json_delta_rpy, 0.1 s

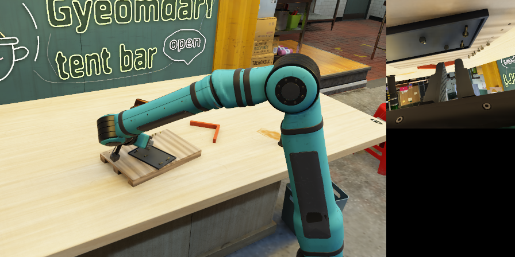R 697 214 69, 32 -76 -57, 92 39 0, 14. Base. Camera -257 784 725, 68 -56 -47, -60 -80 7

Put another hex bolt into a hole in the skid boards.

{"arm": {"position": {"x": 0.1, "y": -0.5, "z": -4.3}}}
